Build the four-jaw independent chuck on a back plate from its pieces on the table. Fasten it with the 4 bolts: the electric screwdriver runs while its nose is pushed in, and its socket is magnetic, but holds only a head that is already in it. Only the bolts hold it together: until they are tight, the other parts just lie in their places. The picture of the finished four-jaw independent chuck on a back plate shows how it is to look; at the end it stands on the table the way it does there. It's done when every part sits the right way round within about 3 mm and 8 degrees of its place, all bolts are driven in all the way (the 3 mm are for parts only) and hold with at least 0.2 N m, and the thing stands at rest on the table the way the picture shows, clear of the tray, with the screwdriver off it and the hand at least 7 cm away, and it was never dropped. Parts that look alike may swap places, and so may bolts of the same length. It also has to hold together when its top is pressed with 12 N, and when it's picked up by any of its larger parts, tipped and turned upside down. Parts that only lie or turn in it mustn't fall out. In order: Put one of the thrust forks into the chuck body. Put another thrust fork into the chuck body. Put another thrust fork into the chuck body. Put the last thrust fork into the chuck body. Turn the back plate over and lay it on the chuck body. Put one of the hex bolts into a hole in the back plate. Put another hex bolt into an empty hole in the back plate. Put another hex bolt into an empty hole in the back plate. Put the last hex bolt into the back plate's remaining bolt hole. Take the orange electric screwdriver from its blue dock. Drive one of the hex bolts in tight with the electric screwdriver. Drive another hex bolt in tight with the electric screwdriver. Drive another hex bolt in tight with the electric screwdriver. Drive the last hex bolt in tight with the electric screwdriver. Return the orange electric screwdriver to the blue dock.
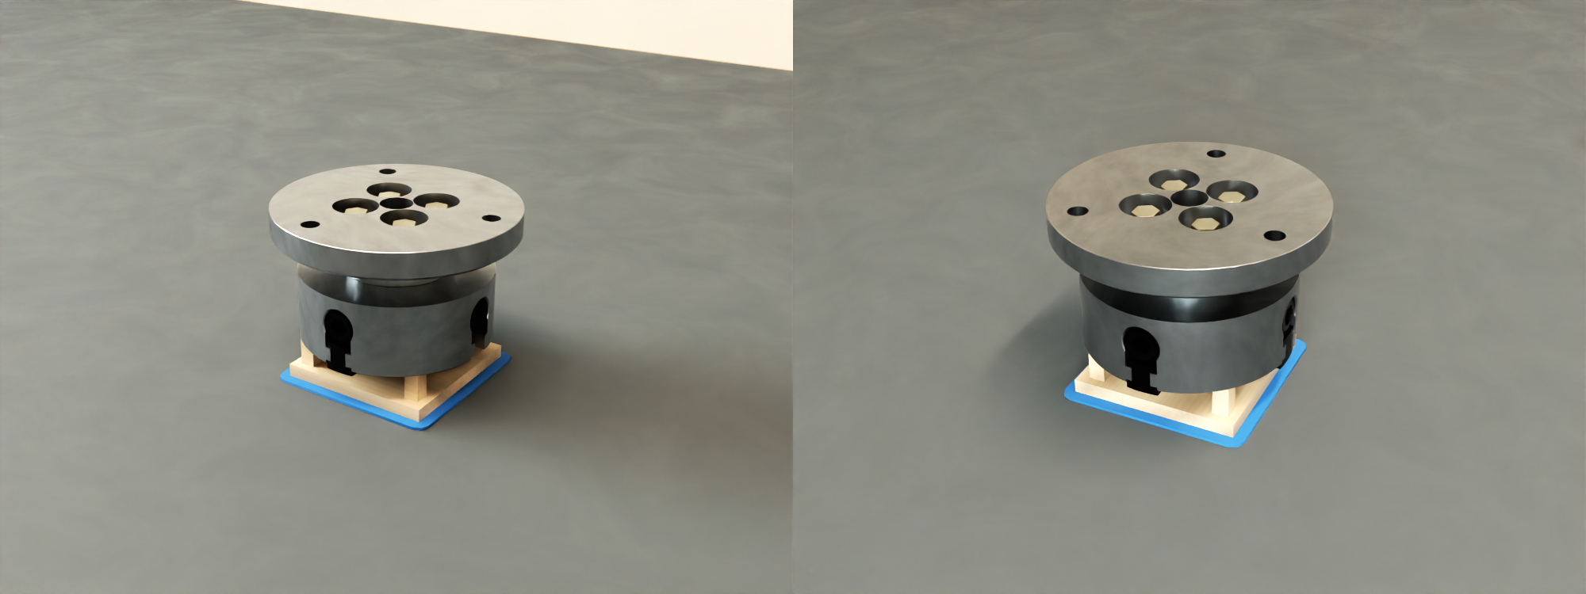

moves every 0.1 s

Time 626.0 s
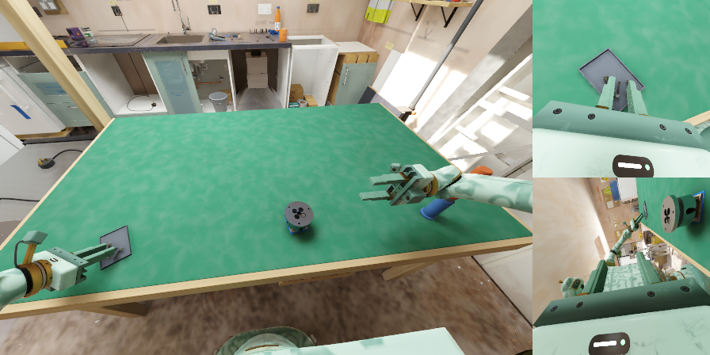C548 R562591319401497485497600494051e631546268 L388629296523572565595499468022e363539210

hold
hold
hold
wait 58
L500500500500500500487
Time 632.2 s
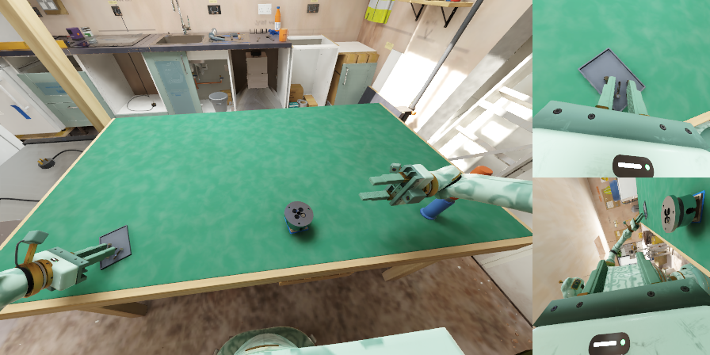C548 R562591319401497485497600494051e631546268 L388629296523572565595499468022e363539210

L500502500
L501504501500501500500
L500505501
L500504500
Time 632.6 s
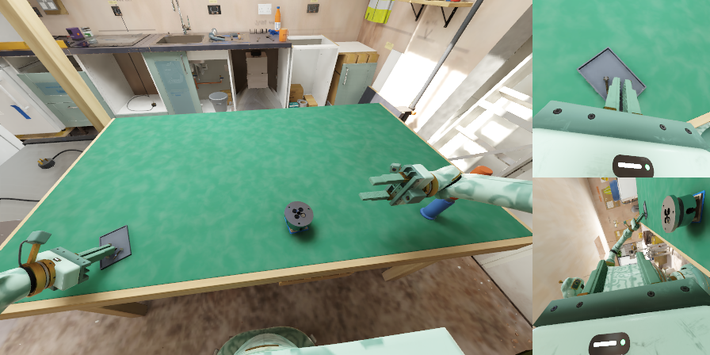C548 R562591319401497485497600494051e631546268 L388630297523572565595499468008e363540212

L500504500
L499504500
L499504500
L499504499
